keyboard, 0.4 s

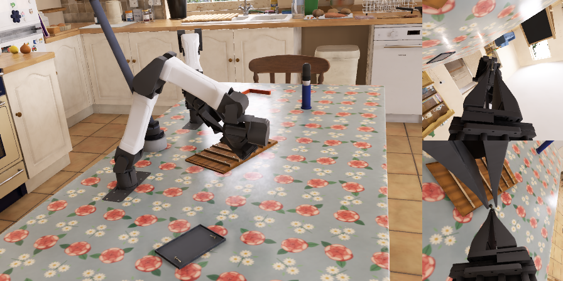R 37 505 1239, 18 63 75, 77 -57 28, 2. L 24 493 1258, 53 32 -79, 77 -56 29, 12. Camera 1389, -3 38 92, 100 7 0

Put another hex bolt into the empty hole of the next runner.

R> x2 L> f5 w2 i1
